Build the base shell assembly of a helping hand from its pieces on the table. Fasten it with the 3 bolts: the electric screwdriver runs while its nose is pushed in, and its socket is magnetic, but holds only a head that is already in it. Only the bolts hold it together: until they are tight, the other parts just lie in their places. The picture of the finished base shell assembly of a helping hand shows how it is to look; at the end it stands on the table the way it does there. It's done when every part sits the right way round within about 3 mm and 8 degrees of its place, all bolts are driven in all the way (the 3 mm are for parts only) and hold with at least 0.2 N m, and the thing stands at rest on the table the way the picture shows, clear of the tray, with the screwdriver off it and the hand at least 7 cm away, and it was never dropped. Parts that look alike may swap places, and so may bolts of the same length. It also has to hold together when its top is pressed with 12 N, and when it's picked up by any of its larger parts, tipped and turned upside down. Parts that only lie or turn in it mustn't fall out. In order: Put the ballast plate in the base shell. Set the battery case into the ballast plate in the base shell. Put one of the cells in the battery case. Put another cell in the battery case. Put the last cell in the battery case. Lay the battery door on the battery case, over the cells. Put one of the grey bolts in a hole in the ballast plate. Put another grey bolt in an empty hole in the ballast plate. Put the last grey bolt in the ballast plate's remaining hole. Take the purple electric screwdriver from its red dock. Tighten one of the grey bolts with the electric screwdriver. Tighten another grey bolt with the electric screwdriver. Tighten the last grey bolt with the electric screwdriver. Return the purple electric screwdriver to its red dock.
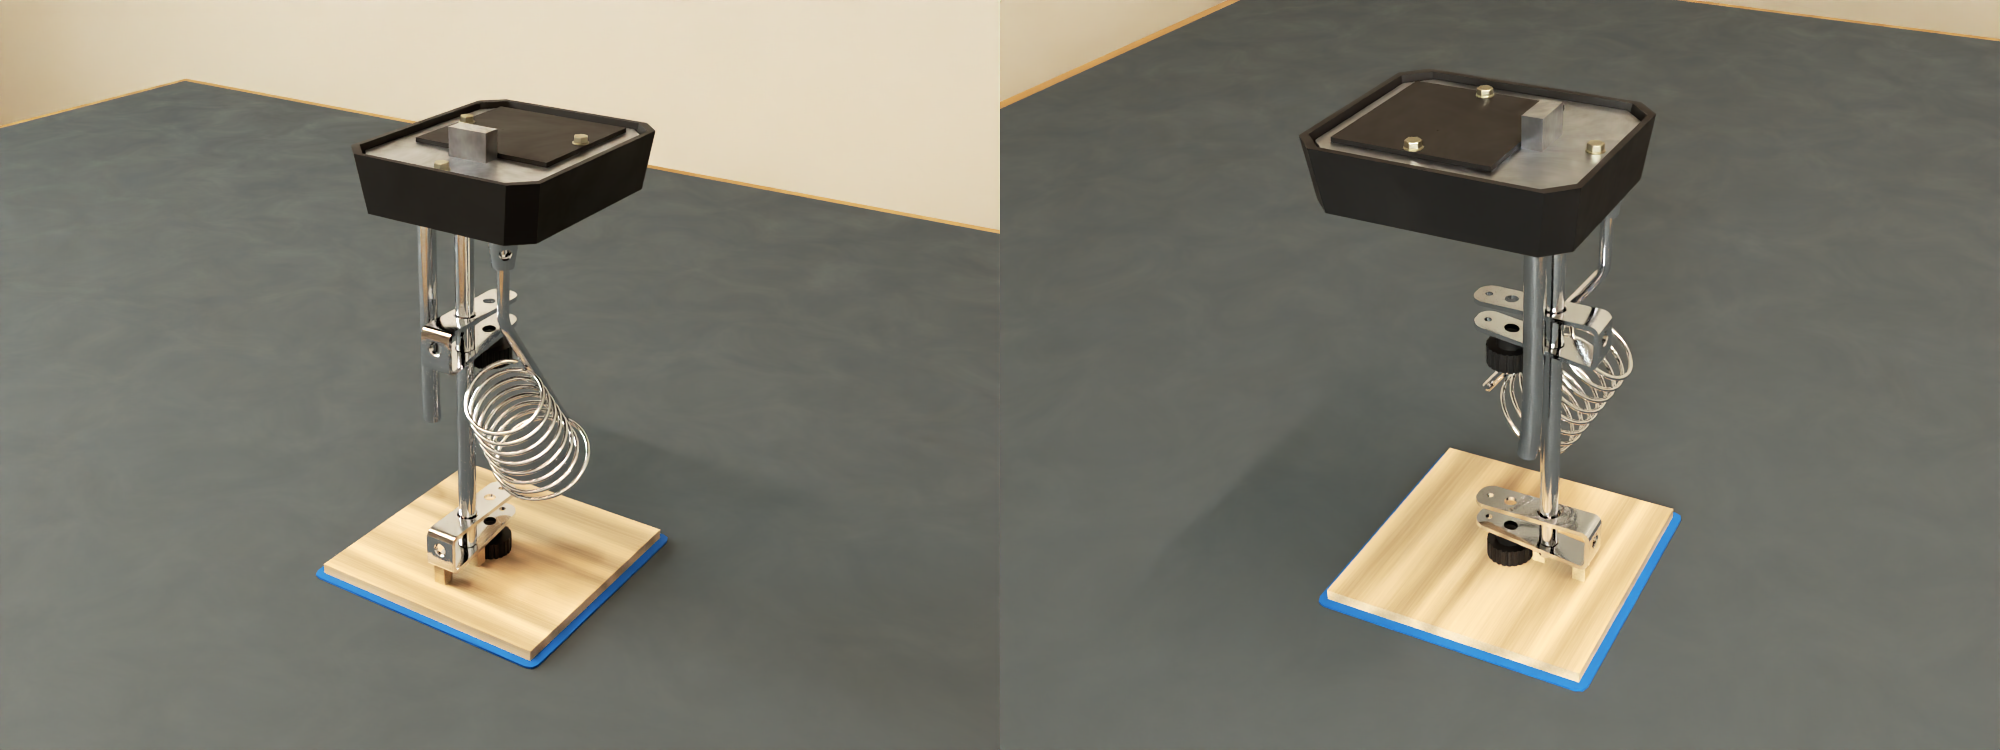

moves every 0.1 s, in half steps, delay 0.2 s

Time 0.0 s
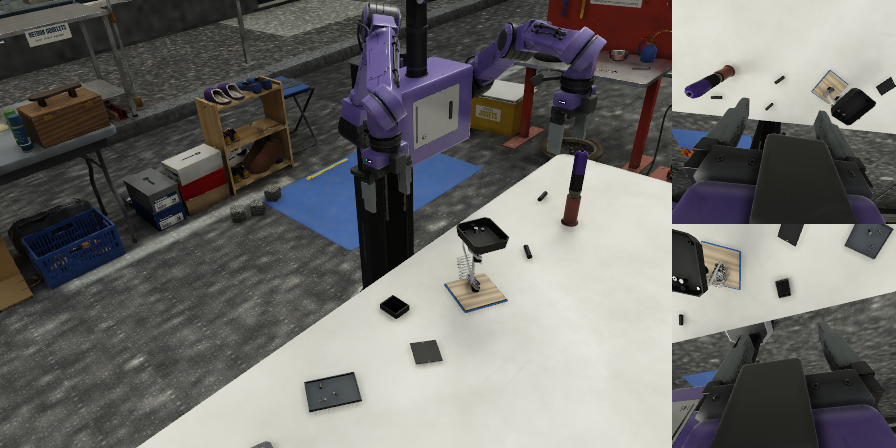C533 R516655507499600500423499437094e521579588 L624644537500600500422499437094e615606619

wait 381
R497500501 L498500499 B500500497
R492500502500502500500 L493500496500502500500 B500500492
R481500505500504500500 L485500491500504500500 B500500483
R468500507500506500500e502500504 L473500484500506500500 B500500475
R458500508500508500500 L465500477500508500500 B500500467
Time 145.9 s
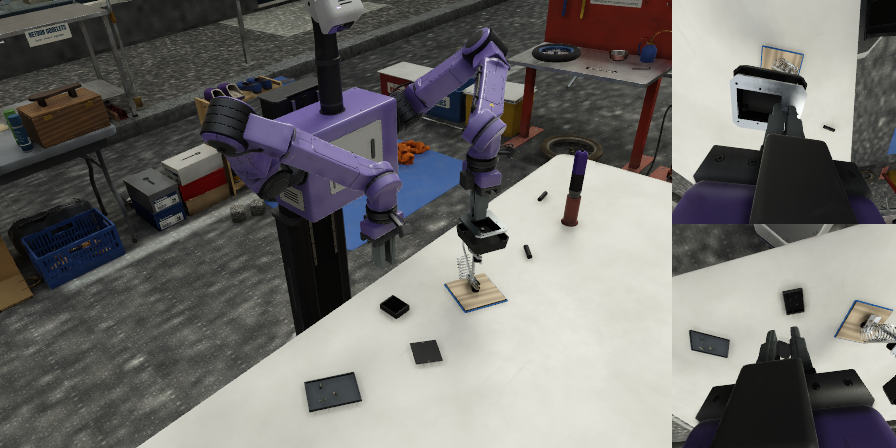C533 R512694499502600501576498565020e440596491 L570677518499600500472500596007e588604598

L498514496
L499514497
L500514500
L500514500
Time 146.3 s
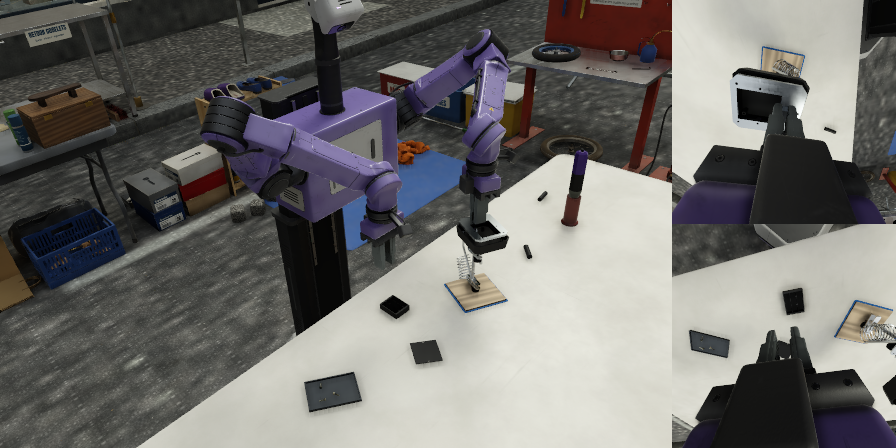C533 R512694499502600501576498565020e440596491 L569680518499600500472500596007e588604597

L500514500
L500512500
L500510500
L500510500
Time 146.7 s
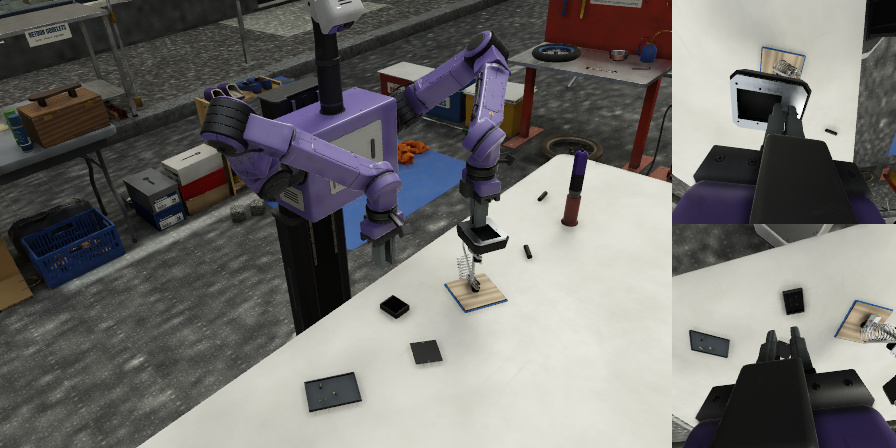C533 R512694499502600501576498565020e440596491 L570682517499600500472500596007e588605596

L502510501
L501512503
L501512503
L500500500
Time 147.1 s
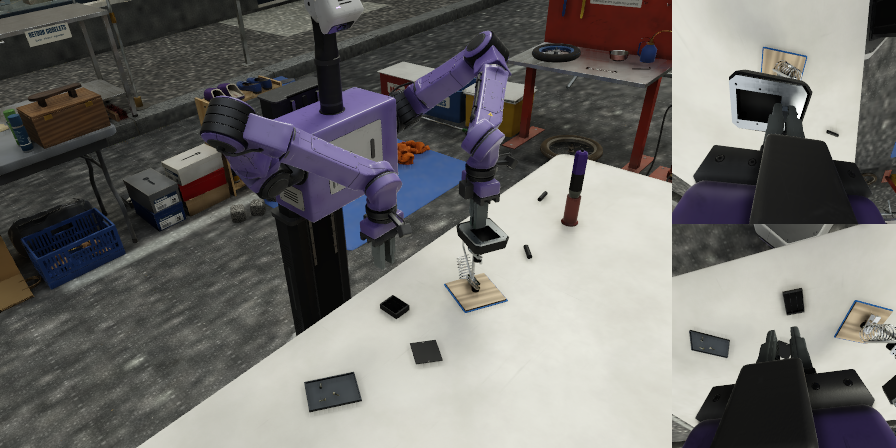C533 R511694499502600501576498565020e440596491 L570683517499600499472501596007e589605596

hold
hold
hold
L500500500500500500500
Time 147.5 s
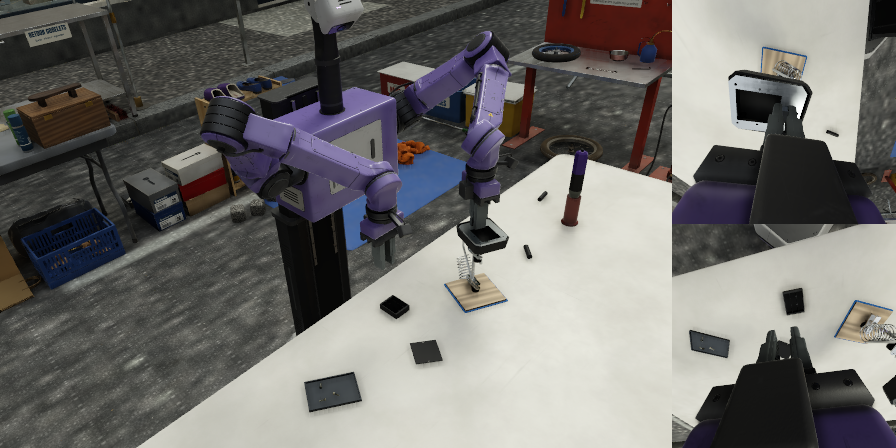C533 R512694499502600501576498565020e440596491 L570683517499600499472501596007e589605596

L500500500
hold
L501500503503500499500
L502502504
L501502506
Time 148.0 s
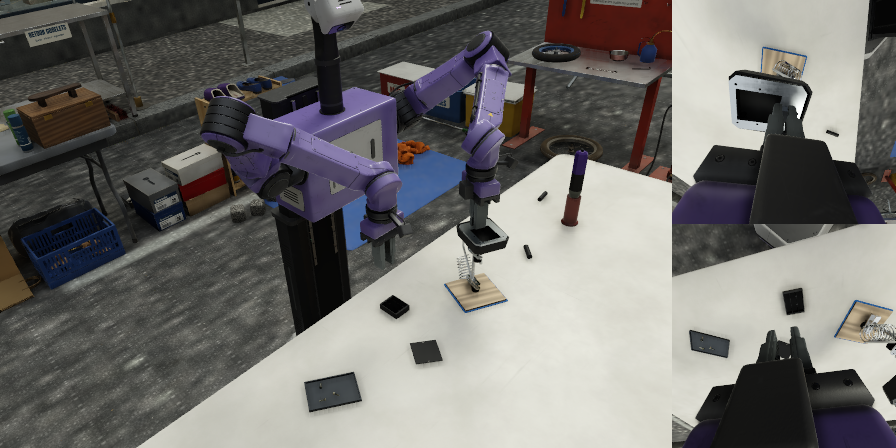C533 R512694499502600501576498565020e440596491 L570683517499600499472501596007e588605596

hold
hold
L499500502
L498498499
L498498499
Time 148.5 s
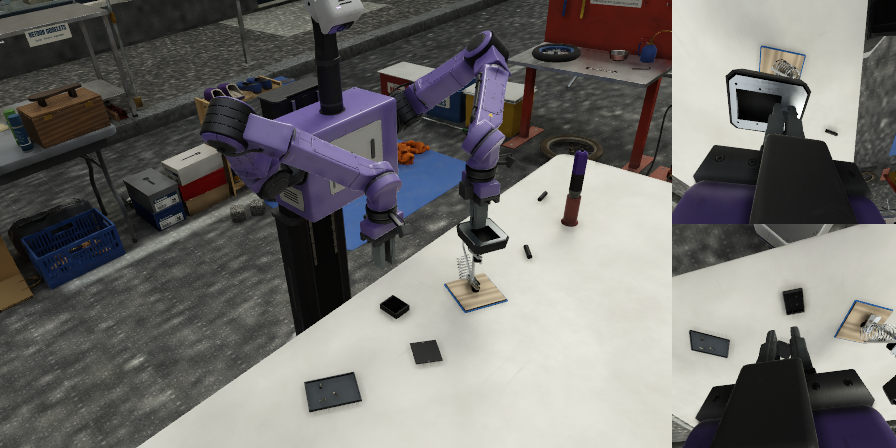C533 R512694499502600501576498565020e440596491 L570684518499600500472500596007e588605596

hold
L501498498
hold
L504498498
hold
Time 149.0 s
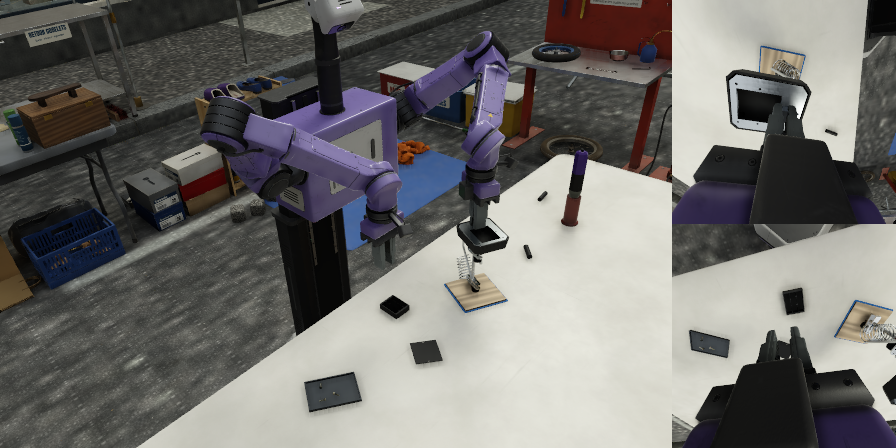C533 R512694499502600501576498565020e440596491 L570684518499600500472500596007e588605596

hold
L502498501
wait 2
L500500500
hold
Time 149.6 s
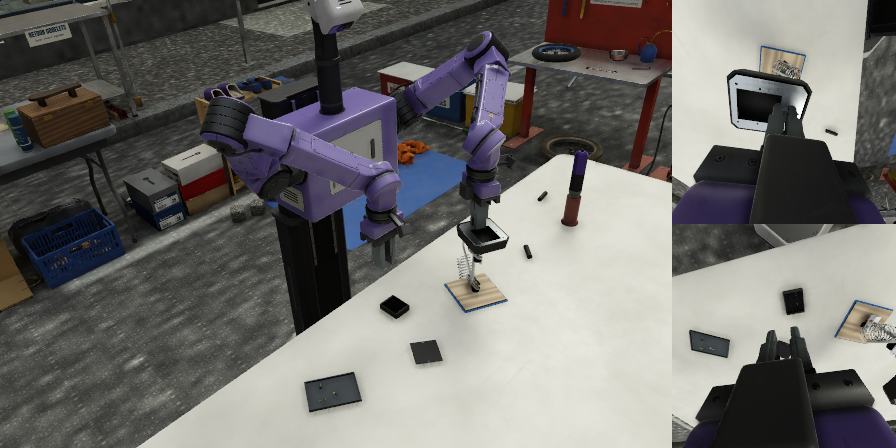C533 R512694499502600501576498565020e440596491 L570684518499600500472500596007e588605596

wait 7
L499502502
L499504502
L499508502
L499508502
hold
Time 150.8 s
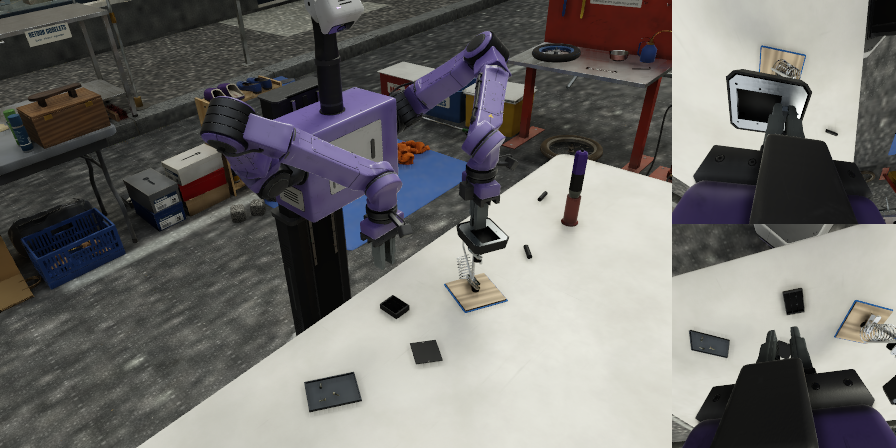C533 R512694499502600501576498565020e440596491 L570684518499600500472500596007e588605596

L500500500
hold
hold
hold
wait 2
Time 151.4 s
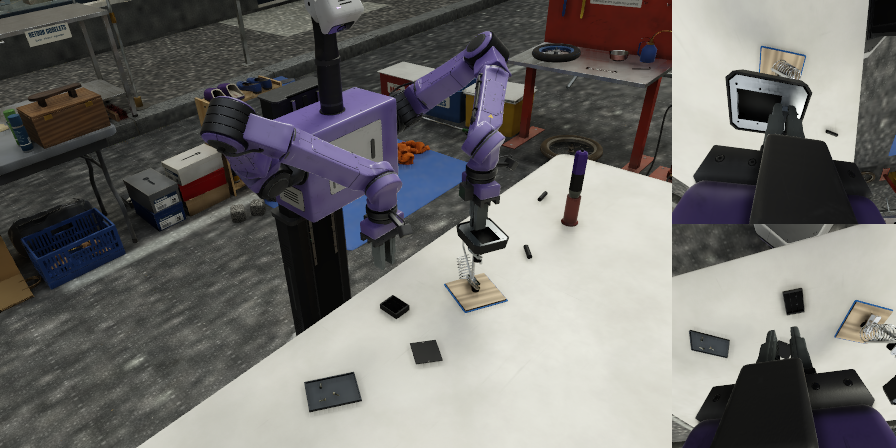C533 R512694499502600501576498565020e441596491 L570684518499600500472500596007e588605596

hold
L499500502500500500515
L499500502500500500513
hold
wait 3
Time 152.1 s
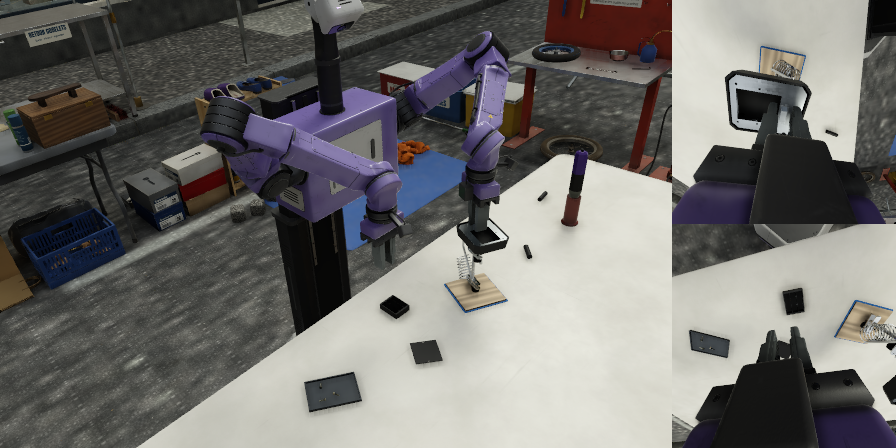C533 R512694499502600501576498565020e440596491 L570684518499600500472500596020e588605596

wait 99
R502502504 L500484500
R505506506 L502462501
R511530512 L514438507502492501500
R516560516 L531422519503484499505
R521588519 L560440536506470499500
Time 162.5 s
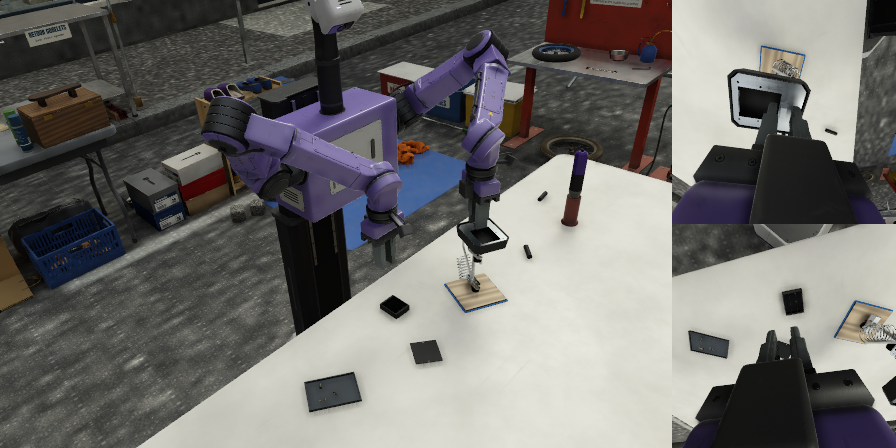C533 R512695500502600501576498565020e441596491 L570681518499600500472500596020e588605597

R525604520 L590472552508458498500e511490551
R526602518 L610512565511446498500
R520592516 L617540573512438496500
R514576512 L615558576513432495500
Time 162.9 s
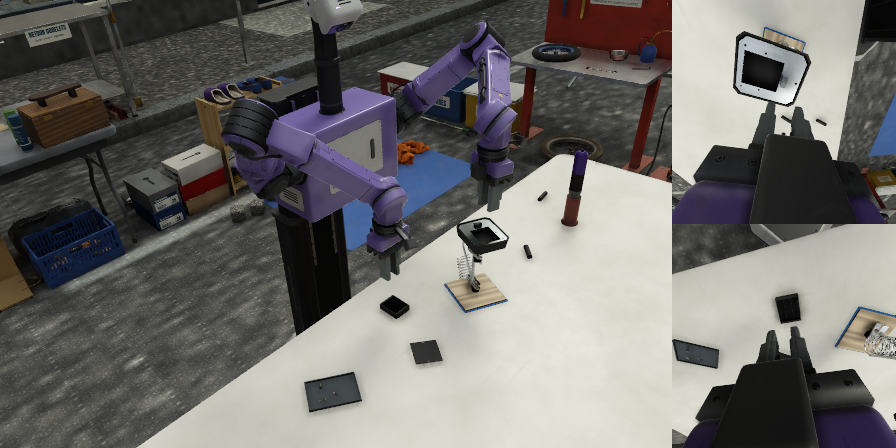C533 R515707502501600501576498565020e451597489 L579673523500600503458497591025e587601602

R504562508 L614566575514428493505e521516529
R499544504 L610576573516424491500
L605586567514424490500
L595604560515426489500
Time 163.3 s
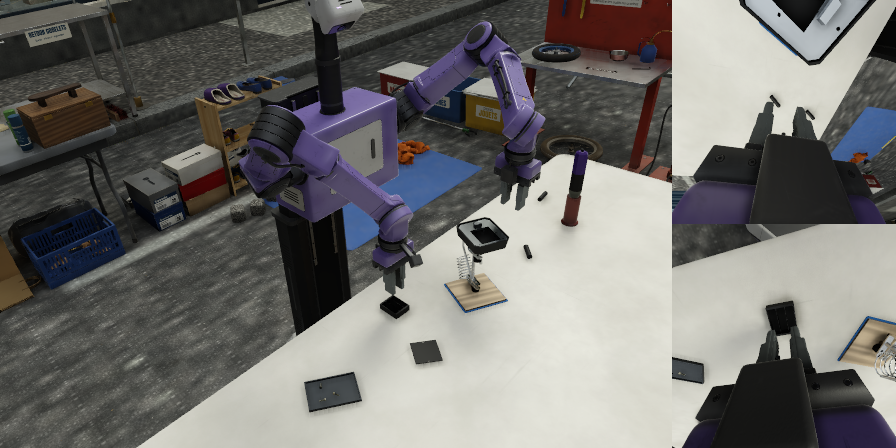C533 R517719504501600501576498565020e463601488 L596681534500600509429493570030e591602609

L580618552513430487500
L560624543513436487500e518538464
L541624533511444488503
L525614520508454488500
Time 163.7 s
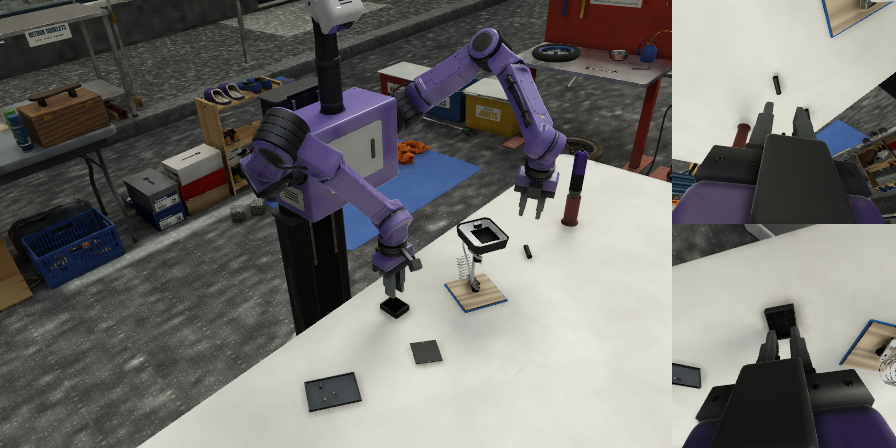C533 R517721504502600501576498565020e465603488 L611697543500599517407493536030e594606608

L513602509507464490495
L507584505503476492500
L502566501502484494500
L500544500
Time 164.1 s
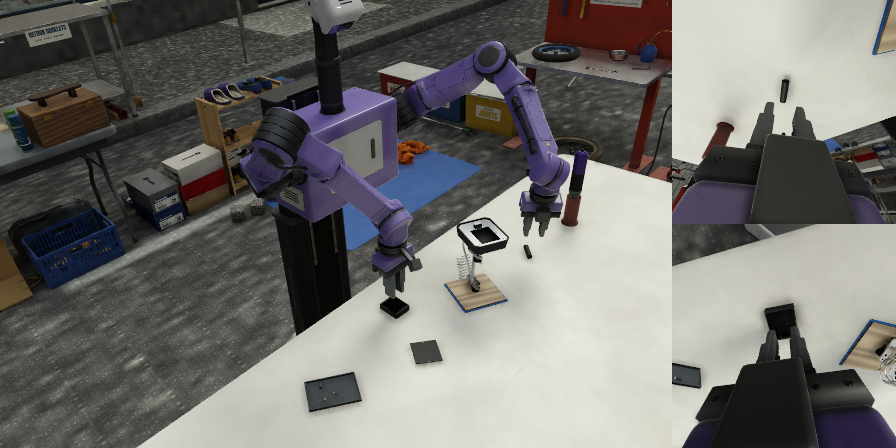C533 R517721504502600501576498565020e465603488 L615715546500597522401497512028e596613601

L500526500
hold
hold
hold
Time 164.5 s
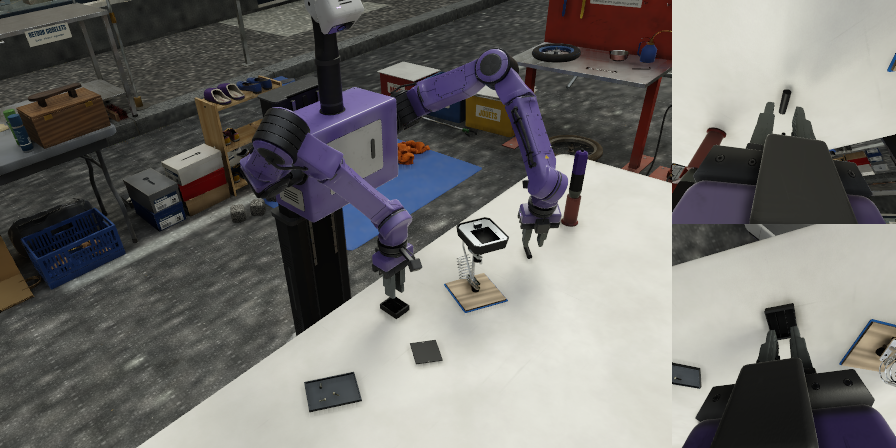C533 R517721504502600501576498565020e465603488 L615722546501597523400499507028e596616597

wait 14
R500502500
R499518497
R498538496
R496552495
R497558498502500501500
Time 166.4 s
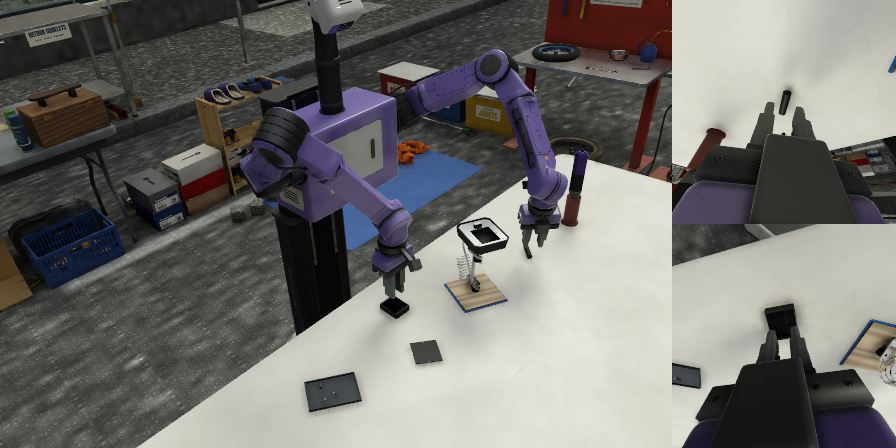C533 R517722504502600501576498565020e465603488 L615722546501597523400499507028e596616597

R498550499
R497540501
R498524499
hold
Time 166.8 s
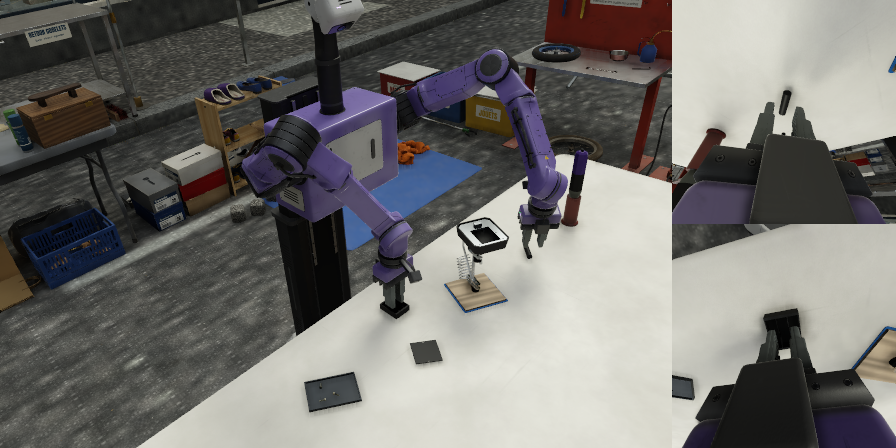C533 R517730504501600502576498565020e471607487 L615722546501597523400499507028e596616597

hold
hold
hold
R500500500500500500490
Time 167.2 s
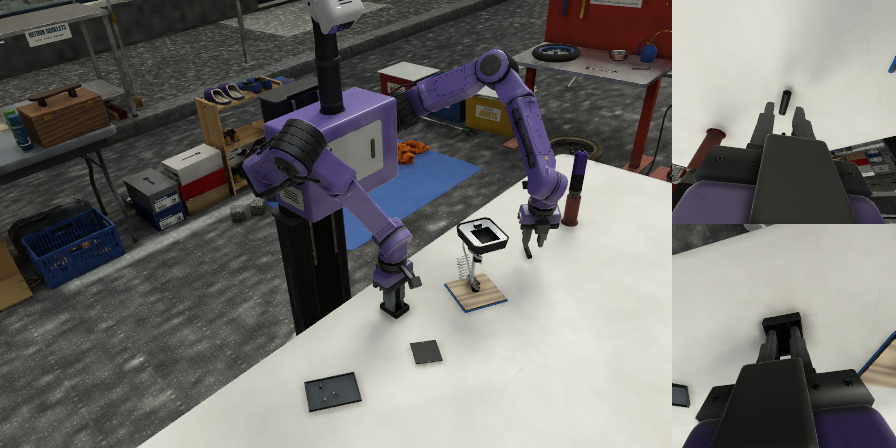C533 R517733503501600502576498565020e473608486 L615722546501597523400499507028e596616597

hold
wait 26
R500492500
R500474500
R500448500e461476500
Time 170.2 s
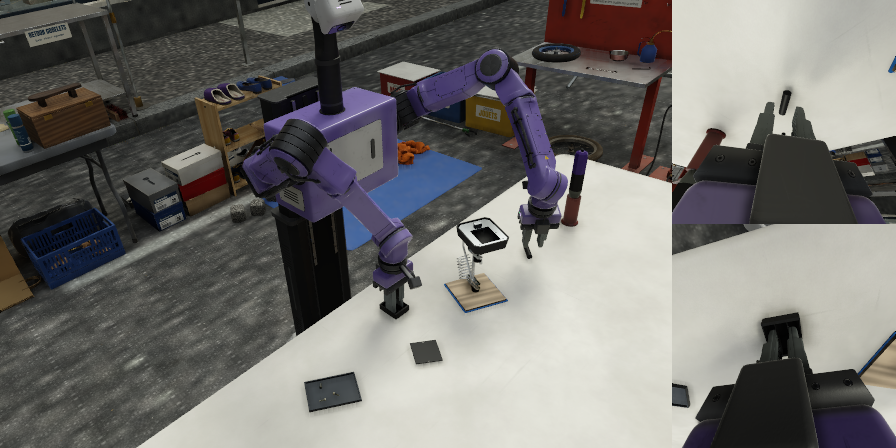C533 R517733503501600502576498565015e473608486 L615722546501597523400499507028e596616597

R500420500500502500500
R501396503500506500500
R499380504499510502500
R501370506499514502500
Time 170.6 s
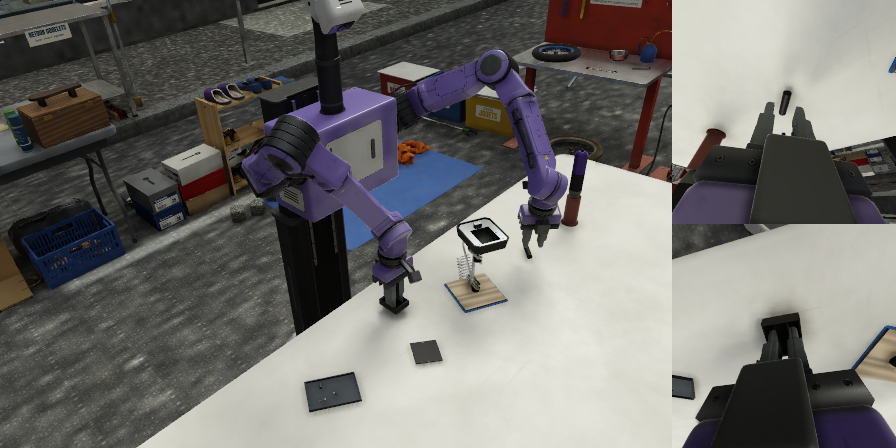C533 R517727503501600502576498565015e468605487 L615722546501597523400499507028e596616597

R499364502499514502500
R500358500500516500500
R504356498500518500500e418464531
R516358501500520500500
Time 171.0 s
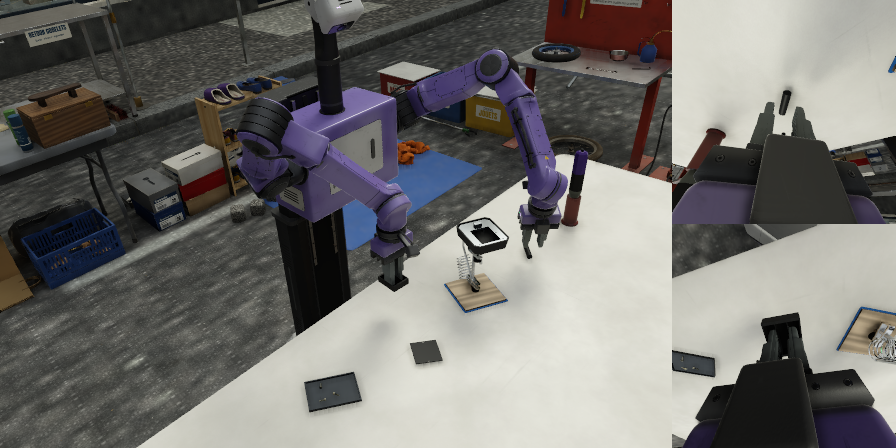C533 R517708504502600501580498560015e456597490 L615722546501597523400499507028e596616596

R541368504502520501500
R566386506502520501500
R594414511502522501500
R615442513500522500500
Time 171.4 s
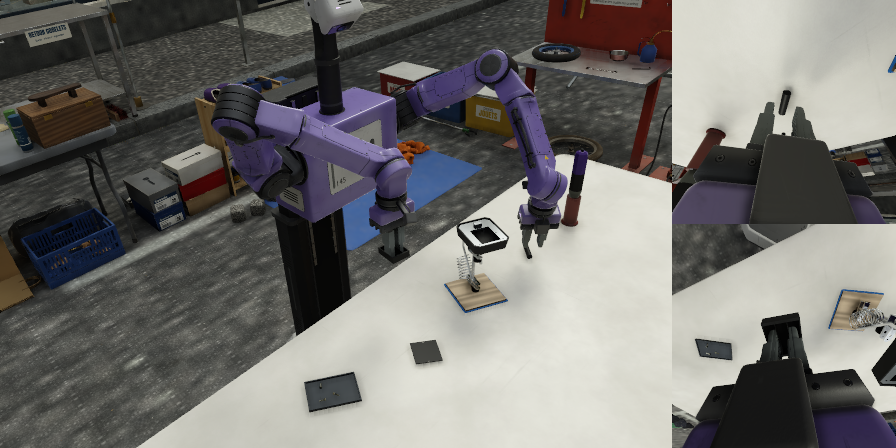C533 R518687504502600500585498552015e445591496 L615722546501597523400499507028e596616597

R630472516500522500500
R638490514499520497500
R644500513499518497500
R640504511499516497500
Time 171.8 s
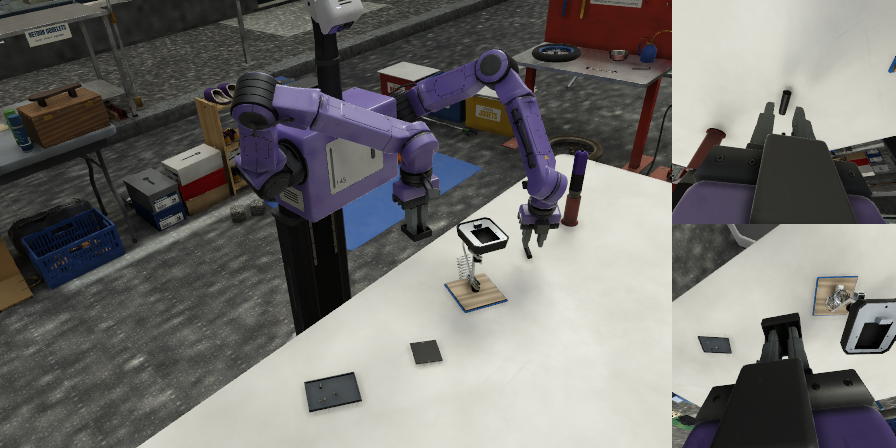C533 R534675505501600500591499542015e457589501 L615722546501597523400499507028e596616597

R630506511499514497500
R617510512499512497500
R603514512499510497500
R587516511499508497500
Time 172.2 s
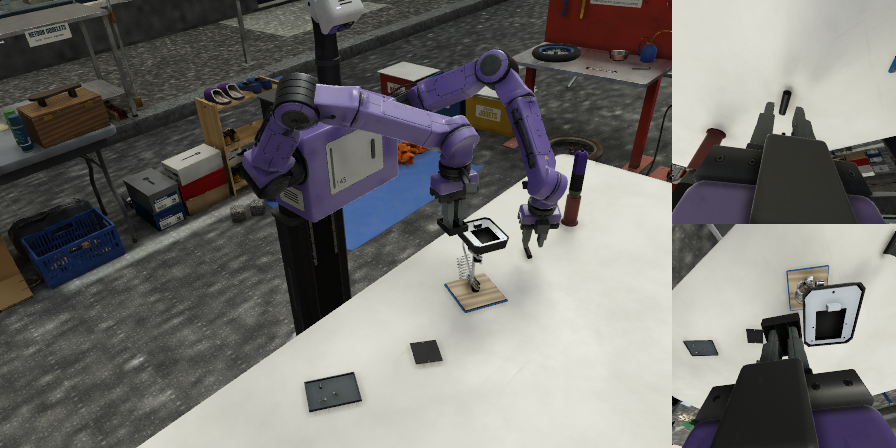C533 R555675507501600500594499534015e476593505 L615722546501597523400499507028e596616597

R565520508
R544522503
R523516501
R512510501
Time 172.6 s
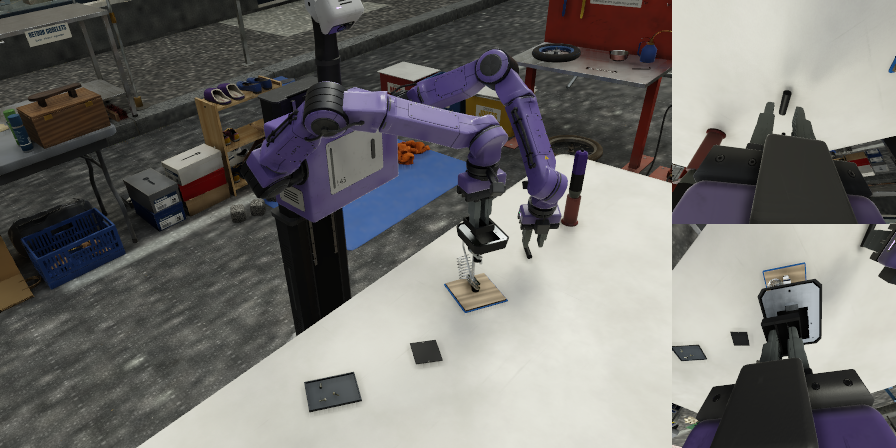C533 R569678509502600500596498529015e488600509 L615722546501597523400499507028e596616597

hold
hold
R500500500
hold
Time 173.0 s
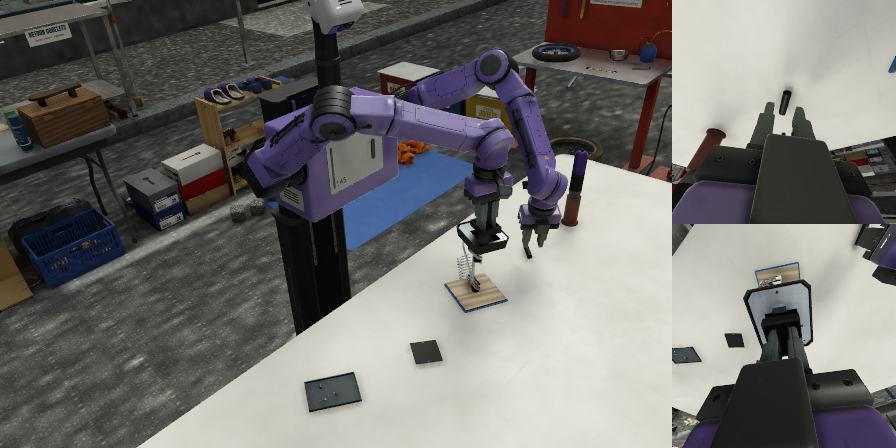C533 R572680509502600500596498529015e491602509 L615722546501597523400499507028e596616597

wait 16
R501502498498502496500
R502506497493502488500
R501512496493500486500
R501514496493500486500
R499512497495500489500
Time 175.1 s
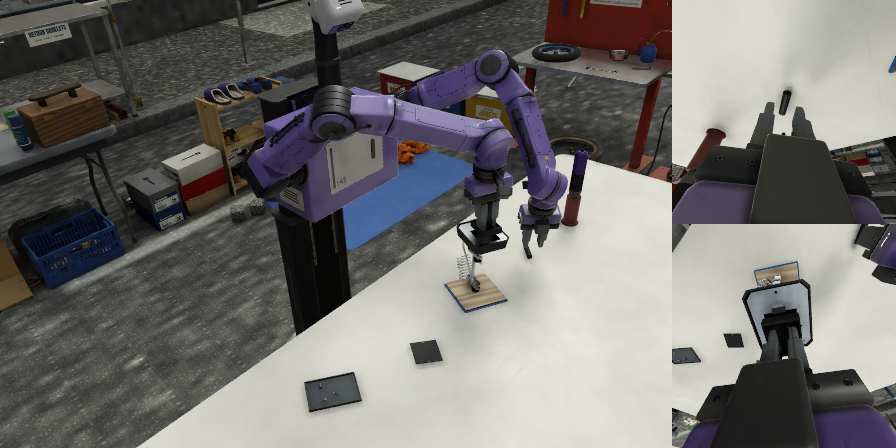C533 R572680509504600499596496528015e491602509 L615722546501597523400499507028e596616597

R501510498
R503510499
R503508499
hold
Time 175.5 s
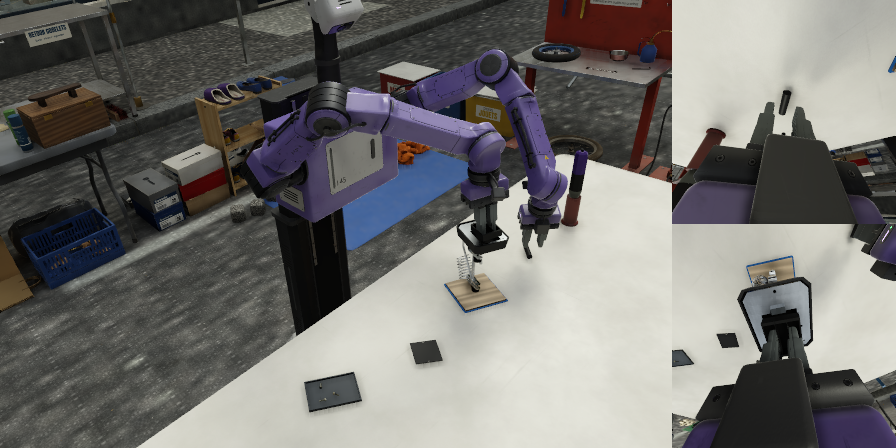C533 R572682508510599496595491528015e489600509 L615722546501597523400499507028e596616597

R500504500
R496502502
R495502504
R492500504
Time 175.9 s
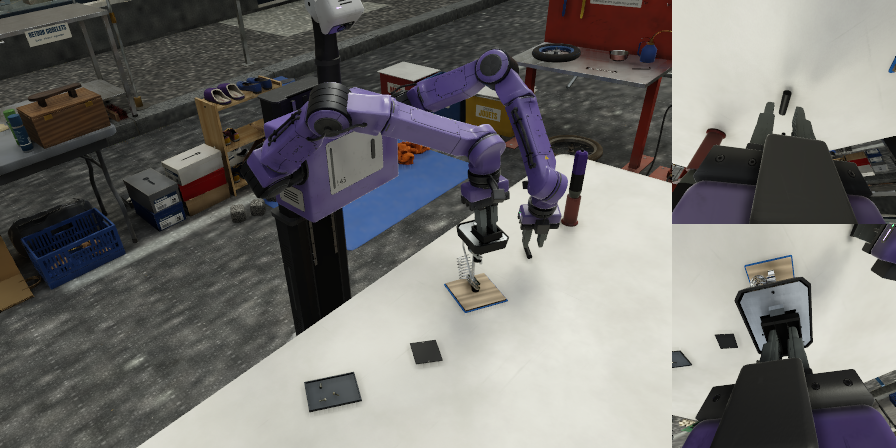C533 R573683508511599496595491528015e489600509 L615722546501597523400499507028e596616597

R492500504
R495498504502500501500
R496500502504500505500
R499502502504500508500
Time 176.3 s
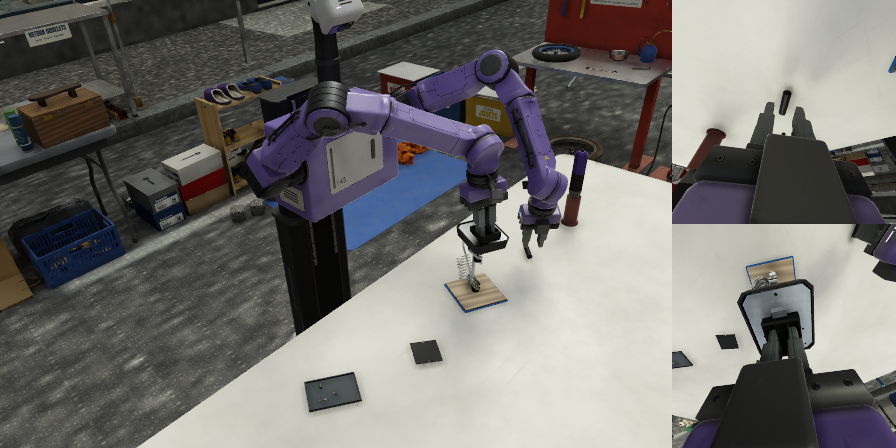C533 R572683509511599496595491528015e488600509 L615722546501597523400499507028e596616597

R500504500505500511500
R500506500504500512500
R501508498504500512500
R501506498503500509500
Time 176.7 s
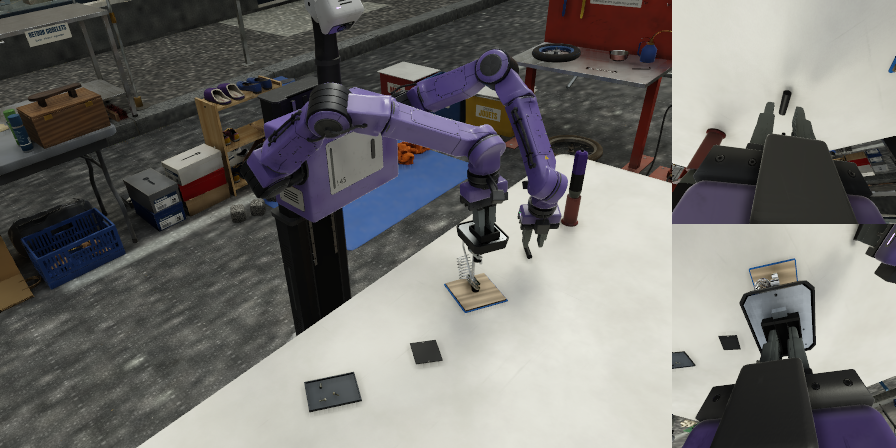C533 R571684509508600498596493528015e489601509 L615722546501597523400499507028e596616597

hold
hold
hold
hold
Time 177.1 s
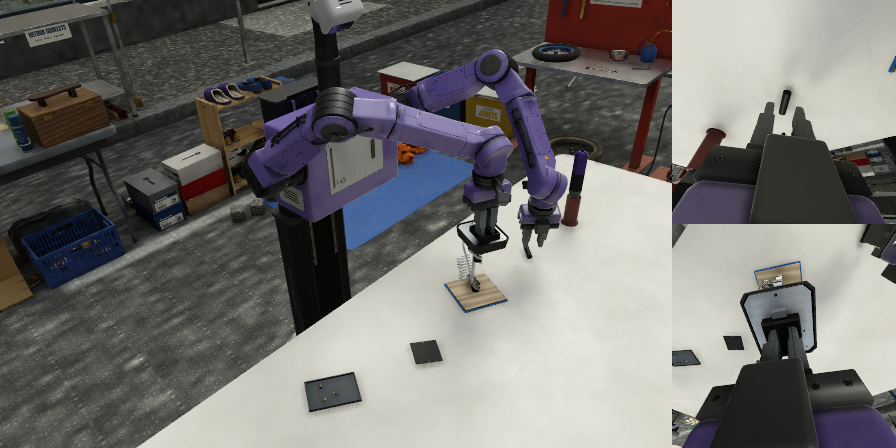C533 R572684509502600500596498528015e492603509 L615722546501597523400499507028e596616597

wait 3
R498500499497500493500
R498496499495500487500
R497496501495500487500
hold
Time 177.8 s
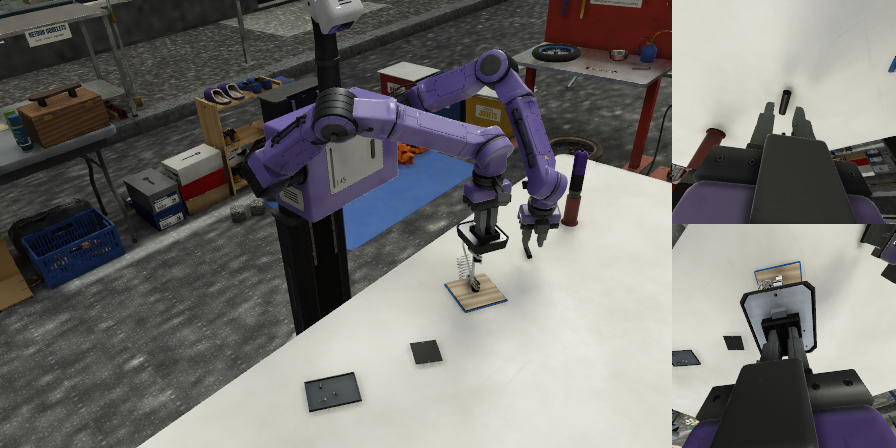C533 R572684509503600499596498528015e492603509 L615722546501597523400499507028e596616597

R496500502500500500500
R499504502503500507500
R500506500505500511500
R500508500505500511500
